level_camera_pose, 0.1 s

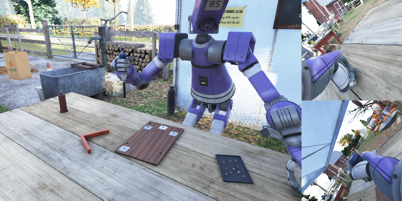R -78 170 945, 82 -9 -57, -57 -8 -82, 0, tips 35 64 102, 20 37 68, 5 37 68, -9 33 62. L 451 477 495, 0 100 0, -37 0 93, 0, tips 18 -40 105, 19 -55 107, 6 -45 63, -10 -43 56. Base. Camera 498, 0 35 94, 100 0 0
R480542486582491443443492418000t500500500i500500500m500500500r500500500 L613619374500600500463500593000t500500500i500500500m500500500r500500500 B500500500

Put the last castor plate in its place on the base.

R480542486582492443443492418000t499504498i501507490m500507490r499511492 L606617377500600500477500597000t501495498i501504498
